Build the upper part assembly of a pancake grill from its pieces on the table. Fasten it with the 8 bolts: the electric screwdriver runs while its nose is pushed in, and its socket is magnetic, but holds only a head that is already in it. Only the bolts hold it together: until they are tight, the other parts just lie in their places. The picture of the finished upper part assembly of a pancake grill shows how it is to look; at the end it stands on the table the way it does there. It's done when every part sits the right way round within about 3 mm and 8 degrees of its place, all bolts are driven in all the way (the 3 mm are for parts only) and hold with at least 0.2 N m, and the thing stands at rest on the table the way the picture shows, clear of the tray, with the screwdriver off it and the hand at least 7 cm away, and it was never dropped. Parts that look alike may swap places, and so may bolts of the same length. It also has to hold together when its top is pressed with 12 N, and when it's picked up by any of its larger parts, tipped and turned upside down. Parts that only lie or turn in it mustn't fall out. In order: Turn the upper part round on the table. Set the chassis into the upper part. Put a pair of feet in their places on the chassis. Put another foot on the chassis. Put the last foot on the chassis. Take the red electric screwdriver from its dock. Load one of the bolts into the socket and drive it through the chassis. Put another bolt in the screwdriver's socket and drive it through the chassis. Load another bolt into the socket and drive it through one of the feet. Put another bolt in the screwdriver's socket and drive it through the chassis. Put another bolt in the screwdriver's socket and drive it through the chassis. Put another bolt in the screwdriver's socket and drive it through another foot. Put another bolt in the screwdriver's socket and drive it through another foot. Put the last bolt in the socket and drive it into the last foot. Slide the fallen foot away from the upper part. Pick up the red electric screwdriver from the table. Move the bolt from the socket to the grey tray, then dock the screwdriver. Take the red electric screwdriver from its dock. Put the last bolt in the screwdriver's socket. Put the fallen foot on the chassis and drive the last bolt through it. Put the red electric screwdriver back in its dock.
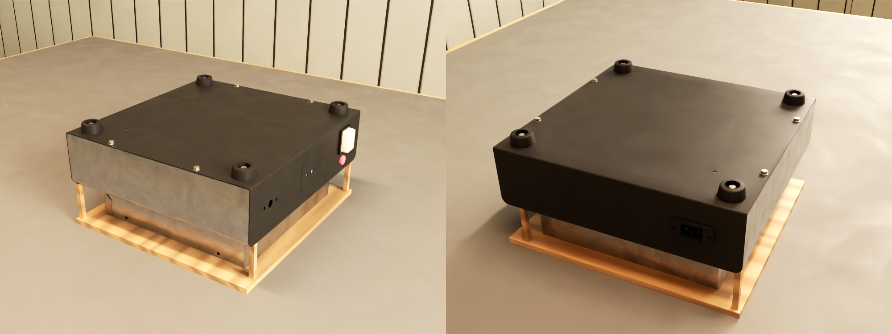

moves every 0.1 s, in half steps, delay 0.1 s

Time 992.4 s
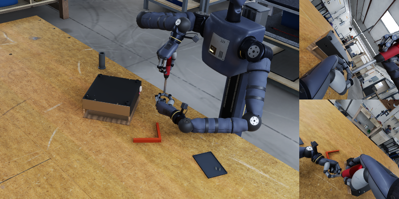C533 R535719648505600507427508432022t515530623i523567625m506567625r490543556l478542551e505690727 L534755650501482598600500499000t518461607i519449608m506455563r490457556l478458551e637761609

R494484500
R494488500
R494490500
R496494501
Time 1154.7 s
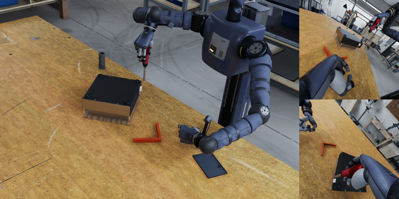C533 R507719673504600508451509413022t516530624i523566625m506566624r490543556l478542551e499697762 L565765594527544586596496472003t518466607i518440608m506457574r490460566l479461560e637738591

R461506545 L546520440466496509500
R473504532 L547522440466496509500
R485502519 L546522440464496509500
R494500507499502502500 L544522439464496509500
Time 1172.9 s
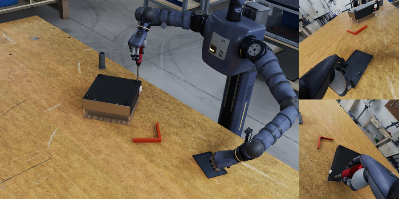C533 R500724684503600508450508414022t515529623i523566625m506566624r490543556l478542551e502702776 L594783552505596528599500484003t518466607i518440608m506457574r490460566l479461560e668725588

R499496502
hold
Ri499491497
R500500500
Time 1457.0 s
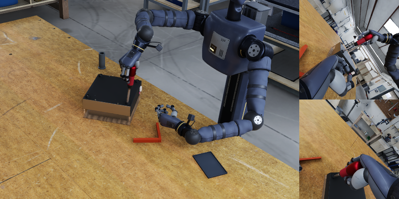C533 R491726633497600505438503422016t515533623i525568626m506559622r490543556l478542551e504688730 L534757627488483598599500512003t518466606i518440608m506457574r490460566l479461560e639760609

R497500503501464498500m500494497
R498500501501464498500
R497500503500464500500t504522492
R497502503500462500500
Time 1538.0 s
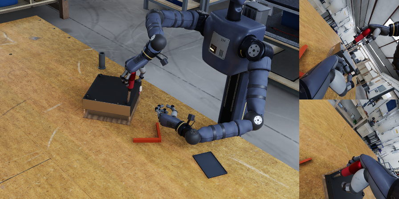C533 R495725626491597522410502456052t515514624i524580625m506580625r490540566l479539559e517679708 L534757627488483598599500512003t518466606i518440608m506457574r490460566l479461560e639760609

R502502501495534505500e515512475
R499502502496536505500
R499502502496536507500
R502502501496536507500
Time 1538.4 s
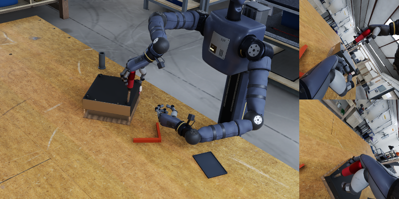C533 R495725626492598521402496481052t515514624i524580625m506580625r490540566l479539559e521681703 L534757627488483598599500512003t518466606i518440608m506457574r490460566l479461560e639760609

R502502501494536507500
R502502501494536507500
R500502500495536505500
R500502500496536505500
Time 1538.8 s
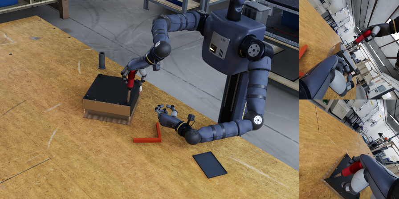C533 R496725626492598518401491508052t515514624i524580625m506580625r490540566l479539559e526683697 L534757627488483598599500512003t518466606i518440608m506457574r490460566l479461560e639760609

R502502501496532505500
R502502501496528505500
R500502500497522503500
R500502500497516503500
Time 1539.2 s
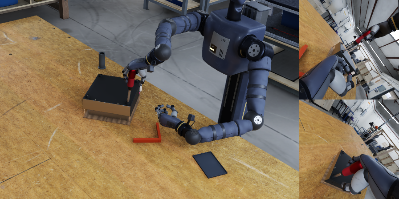C533 R496725626492598517406488530052t515514624i524580625m506581625r490540566l479539559e533685691 L534757627488483598599500512003t518466606i518440608m506457574r490460566l479461560e639760609

R500502500498510501500i500500501
hold
hold
hold
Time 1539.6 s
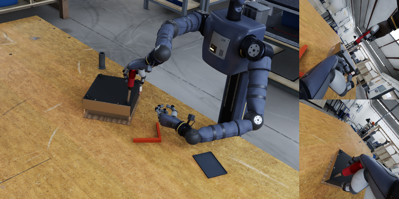C533 R496725626492598516408487536052t515514624i524580626m506581625r490540566l479539559e536685689 L534757627488483598599500512003t518466606i518440608m506457574r490460566l479461560e639760609

Ri500500499
hold
hold
hold
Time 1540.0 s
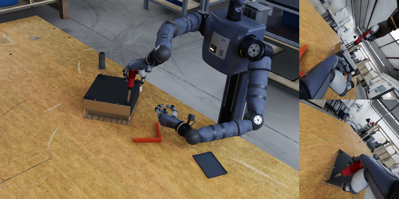C533 R496725626492598516408487536052t515514624i524580625m506581625r490540566l479539559e536685689 L534757627488483598599500512003t518466606i518440608m506457574r490460566l479461560e639760609

hold
hold
hold
hold
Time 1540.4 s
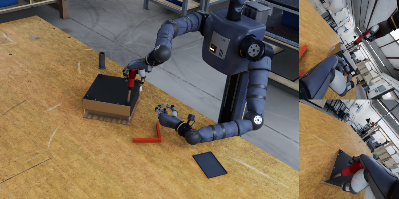C533 R496725626492598516408487536052t515514624i524580625m506580625r490540566l479539559e536685689 L534757627488483598599500512003t518466606i518440608m506457574r490460566l479461560e639760609

R500504500
R499506502
R499510502498498499500
R497512503
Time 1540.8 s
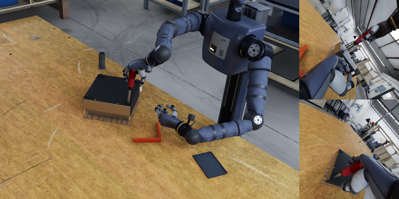C533 R496726626492598516408487536052t515514624i524580625m506580625r490540566l479539559e536685689 L534757627488483598599500512003t518466606i518440608m506457574r490460566l479461560e639760609

R497512503
R498510501500500500500
R498512499
hold
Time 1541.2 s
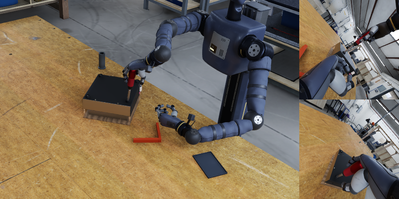C533 R496726626491598515408486536053t515514624i524580625m506582626r490540566l479539559e534686690 L534757627488483598599500512003t518466606i518440608m506457574r490460566l479461560e639760609

hold
Rm501497500
Rm500499500
hold
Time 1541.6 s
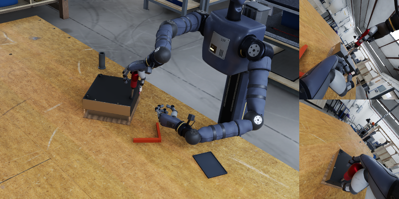C533 R496728626492598516408486536052t515514624i524580625m506580625r490540566l479539559e534686690 L534757627488483598599500512003t518466606i518440608m506457574r490460566l479461560e639760609

hold
Rt500505501i500495500m500495500
hold
Ri500495500m500495500
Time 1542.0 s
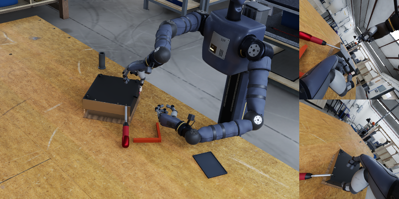C533 R495728626492598515408487536047t515516624i524578625m506577625r490540566l479540559e534686690 L534757627488483598599500512003t518466606i518440608m506457574r490460566l479461560e639760609

Rt500504500i500495500m500495500
Rt500501500i500499500m500499500
Rt500508499i500497500m500496499r500500499l500500499
Rt501516497i499493499m500493498r500500497l500500497
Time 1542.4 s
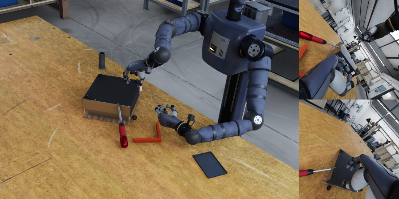C533 R495728626492598515408487536039t515520625i524574625m506573625r490540566l479539559e534686690 L534757627488483598599500512003t518466606i518440608m506457574r490460566l479461560e639760609

Rt501522495i499489498m500489497
Rt500496501i500500501m500501501r500500501l500500501
Ri501504501m500505502l500500502
hold
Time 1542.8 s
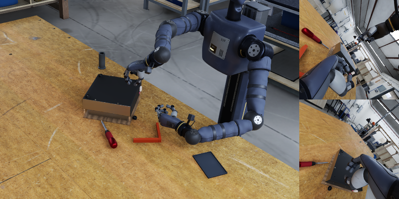C533 R495728626492598515408487536021t516532623i523568625m506567624r490540565l479539558e534686690 L534757627488483598599500512003t518466606i518440608m506457574r490460566l479461560e639760609

Rl500500501
Rt500507500i500495500m500495500
hold
Ri500495500m500494500
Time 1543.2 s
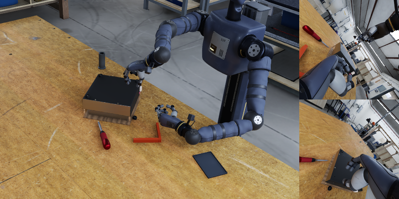C533 R495728626492598515408487536027t515526625i524568626m506568626r490540566l479539559e534686690 L534757627488483598599500512003t518466606i518440608m506457574r490460566l479461560e639760609

Rt500504500i500494500m500495500
Rt500505498i500497499m500497499
Rt501513496i499494498m500494497r500500497l500500498
Rt501519493i498491497m500492496
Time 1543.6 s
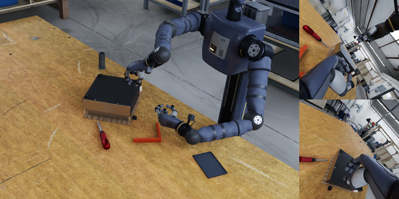C533 R495728626492598515408487536014t516533624i524562625m506562625r490540566l479539559e534686690 L534757627488483598599500512003t518466606i518440608m506457574r490460566l479461560e639760609

Rm500492497r500500497l501500497
Rt501508497m500496499r500500497
Rt499486505i501505502m500505503r500500502l500500502
Rr500500502l500500502
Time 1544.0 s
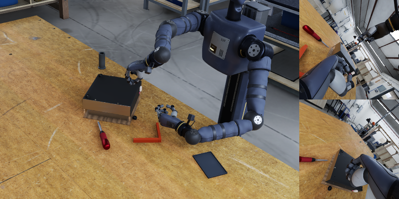C533 R495728626492598515408487536000t516546620i522556623m506555622r490540562l479539556e534686690 L534757627488483598599500512003t518466606i518440608m506457574r490460566l479461560e639760609

hold
Rm500502501r500500502l500500501
hold
Rt500499500
hold
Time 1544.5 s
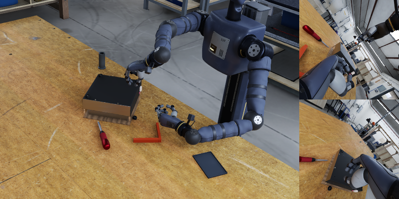C533 R495728626492598515408487536014t515533624i523561625m506561625r490540566l479539559e534686690 L534757627488483598599500512003t518466606i518440608m506457574r490460566l479461560e639760609

hold
hold
hold
hold
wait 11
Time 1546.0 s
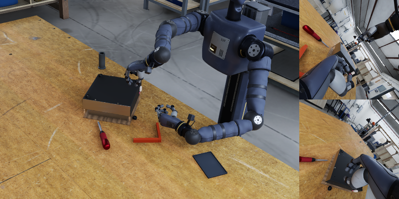C533 R495728626492598515408487536014t515532624i523561625m506561625r490540566l479539559e534686690 L534757627488483598599500512003t518466606i518440608m506457574r490460566l479461560e639760609

hold
hold
hold
hold
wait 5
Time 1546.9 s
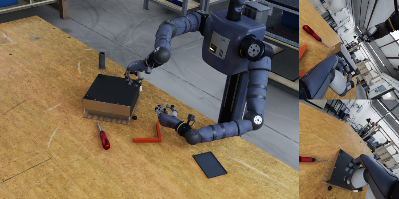C533 R495728626492598515408487536014t515532624i523561625m506561625r490540566l479539559e534686690 L534757627488483598599500512003t518466606i518440608m506457574r490460566l479461560e639760609

hold
hold
hold
hold
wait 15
